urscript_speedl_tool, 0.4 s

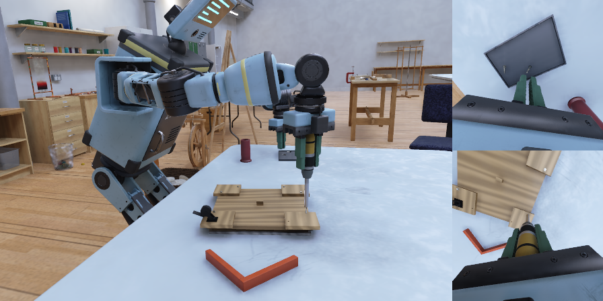R 179 224 754, -1 100 3, 89 0 45, 30. L 222 342 1411, 0 100 1, -74 1 -68, 8. Base. Camera 385, -1 24 97, 100 4 0

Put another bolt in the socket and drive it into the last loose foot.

speedl(in_tool([-0.001, 0.000, 0.006, 0.00, 0.00, 0.00]), a=5) # right
rq_move(254) # right
speedl(in_tool([0.000, 0.000, 0.000, 0.00, 0.00, 0.00]), a=5) # left
rq_move(235) # left
set_base([0.000, 0.000, 0.000])
